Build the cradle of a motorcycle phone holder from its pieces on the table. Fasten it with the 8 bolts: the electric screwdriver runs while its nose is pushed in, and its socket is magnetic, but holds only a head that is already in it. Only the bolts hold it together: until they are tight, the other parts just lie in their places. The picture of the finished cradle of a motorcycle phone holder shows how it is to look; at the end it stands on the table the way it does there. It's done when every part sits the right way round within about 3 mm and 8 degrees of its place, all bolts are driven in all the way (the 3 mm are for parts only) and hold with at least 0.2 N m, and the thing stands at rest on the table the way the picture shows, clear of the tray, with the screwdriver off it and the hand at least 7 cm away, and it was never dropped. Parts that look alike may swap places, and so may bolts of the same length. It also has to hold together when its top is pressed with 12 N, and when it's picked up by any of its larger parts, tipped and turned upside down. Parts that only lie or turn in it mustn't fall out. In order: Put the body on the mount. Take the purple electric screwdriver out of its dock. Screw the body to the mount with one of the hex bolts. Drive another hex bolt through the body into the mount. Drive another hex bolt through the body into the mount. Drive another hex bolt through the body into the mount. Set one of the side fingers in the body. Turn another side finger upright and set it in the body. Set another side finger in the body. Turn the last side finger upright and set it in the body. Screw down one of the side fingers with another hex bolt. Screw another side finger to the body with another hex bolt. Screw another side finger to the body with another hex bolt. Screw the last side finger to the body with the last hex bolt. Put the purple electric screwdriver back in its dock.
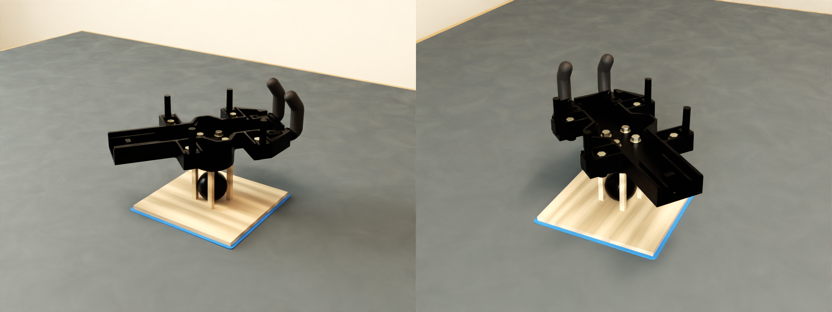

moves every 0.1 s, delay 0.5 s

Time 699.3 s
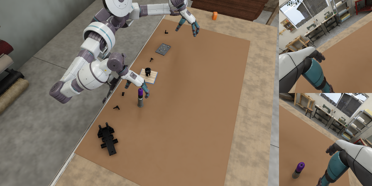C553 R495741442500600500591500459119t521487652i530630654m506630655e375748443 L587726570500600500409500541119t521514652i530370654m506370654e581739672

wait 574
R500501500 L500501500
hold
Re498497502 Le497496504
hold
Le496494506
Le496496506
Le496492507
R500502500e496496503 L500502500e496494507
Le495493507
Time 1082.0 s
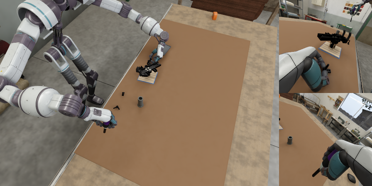C553 R454732378501600500600499501025t522537652i533582654m509583653e322697409 L524815582432570481466492594000t525456633i527427635m509444579e464744675

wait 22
Lt500499500i500501500
Lt500501500i500499500
hold
Lt500501500
Lt500501500i500499500
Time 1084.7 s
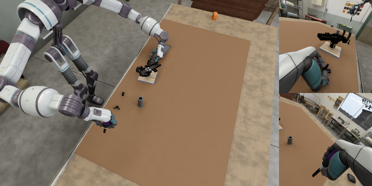C553 R454732378501600500600499501025t522537652i533582654m509583653e322697409 L524815582432571481466492594000t525456633i527427635m509444579e464744675

Lt500502500i499498500
Lt500503500i499497500
hold
Li500498500
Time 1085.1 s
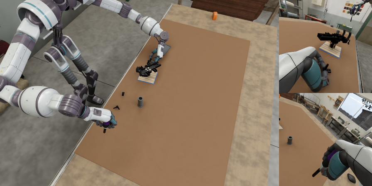C553 R454732378501600500600499501025t522537652i533582654m509583653e322697409 L524815582432571481466492594002t524457633i527426635m509444579e464744675

Lt500499500i500499500
L500500500t500502500i499497500m500500503
L500499500t500503500i499496500m500501507
L500496500m500503510
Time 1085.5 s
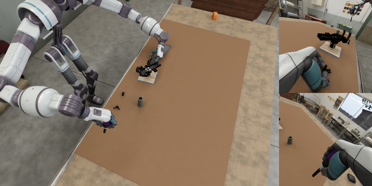C553 R454732378501600500600499501025t522537652i533582654m509583653e322697409 L524815582432571481465492594006t524460633i526423635m509444579e464744675

L500493500m500500511
L501488501500499498500i500501500m500499509
L501482502501498496500m500499504
L501478503503495491500
L501476504504492485500
L501478505506489480500
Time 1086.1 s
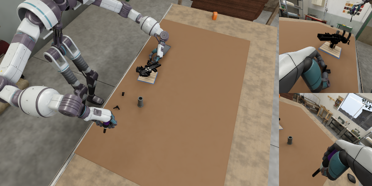C553 R454732378501600500600499501025t522537652i533582654m509583653e322697409 L524814582432571481465492594009t524463633i526419635m509447587e464744675

L502479506508486476500
L503484506510486476500
L503488505511487478500e494465529
L503492503512488480500
